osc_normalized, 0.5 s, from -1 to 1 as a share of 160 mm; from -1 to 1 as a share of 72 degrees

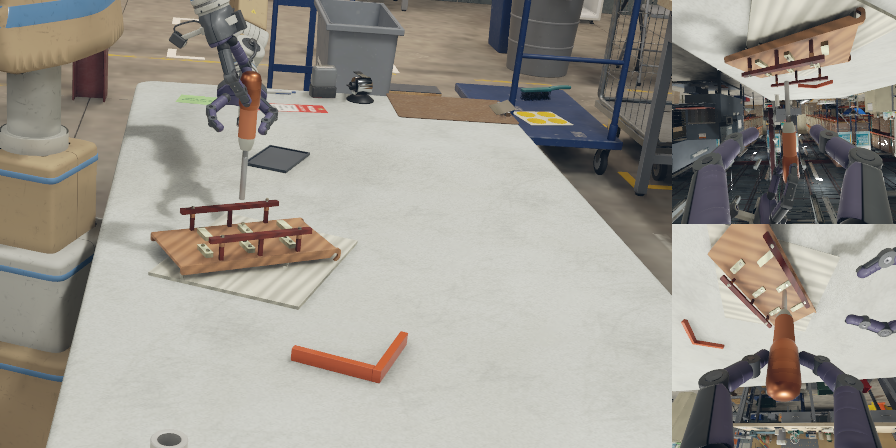R 455 -100 270, 44 5 -90, -13 99 0, 29, tips 0 -23 145, 0 22 145. L 409 8 179, 33 -89 -31, 94 35 0, 60, tips 0 39 146, 0 -38 147. Base. Camera 1030 -1779 739, -22 91 -36, 96 27 9

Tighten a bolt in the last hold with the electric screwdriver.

[0.024, 0.014, -0.166, 0.000, 0.000, 0.000, 0.78, 0.000, 0.000, 0.000, 0.000, 0.000, 0.000, 0.039, 0.055, -0.018, -0.001, 0.001, 0.010, 0.05, 0.000, 0.000, 0.000, 0.000, 0.000, 0.000, 0.000, 0.000, 0.000]
